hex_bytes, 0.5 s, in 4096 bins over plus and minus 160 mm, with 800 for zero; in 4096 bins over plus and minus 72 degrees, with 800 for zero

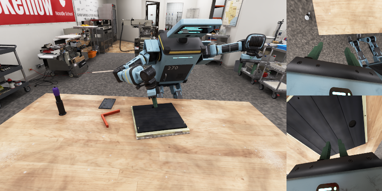R 83 485 796, 26 97 0, 10 -3 100, 24. L 743 337 1013, 0 100 0, -94 0 33, 71. Base. Camera 594, 0 47 88, 100 -1 0

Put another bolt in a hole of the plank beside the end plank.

D57ABF70E7FEA1B830C7A8008008008008008005AA800800800
